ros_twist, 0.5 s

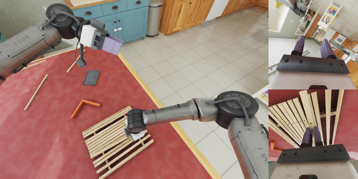R 403 6 70, 0 8 -100, -87 -49 -4, 11. L 580 57 454, -16 -92 -36, 91 0 -41, 50. Base. Head 0 54. Camera 233 0 685, 59 0 -81, 0 -100 0

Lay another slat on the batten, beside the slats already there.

right_twist: {linear: {x: 0.003, y: 0.022, z: -0.025}, angular: {x: -0.15, y: -0.02, z: 0.10}}
right_gripper: {position: 0.000}
left_twist: {linear: {x: 0.000, y: 0.000, z: 0.000}, angular: {x: 0.00, y: 0.00, z: 0.00}}
left_gripper: {position: 0.050}
cmd_vel: {linear: {x: 0.000, y: 0.000}, angular: {z: 0.000}}
head: {pan: 0.00, tilt: 0.00}
